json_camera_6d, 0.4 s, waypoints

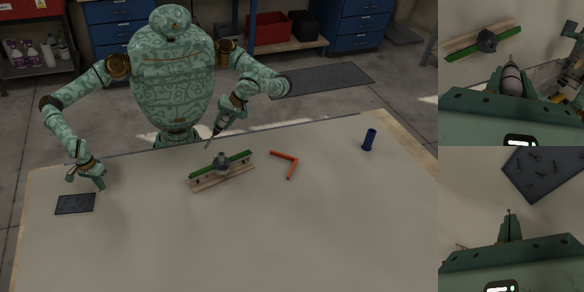R -473 164 1477, 23 73 64, -90 -10 43, 2. L 9 -85 1441, -47 66 59, -88 -35 -31, 36. Base. Camera 1159, 0 -75 -66
{"right": {"position": [-0.473, 0.164, 1.477], "rotation": [-0.383, 0.672, -0.634, -0.896, -0.103, 0.432], "gripper": 0.002}, "left": {"position": [0.009, -0.085, 1.441], "rotation": [0.000, 0.669, -0.743, -0.885, -0.346, -0.312], "gripper": 0.036}, "base": [0.000, 0.000, 0.000]}

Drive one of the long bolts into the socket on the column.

{"right": {"position": [-0.373, 0.127, 1.501], "rotation": [0.122, 0.607, -0.785, -0.896, 0.409, 0.176], "gripper": 0.000}, "left": {"position": [0.009, -0.086, 1.440], "rotation": [0.001, 0.668, -0.744, -0.884, -0.347, -0.313], "gripper": 0.026}, "base": [0.000, 0.000, 0.000]}
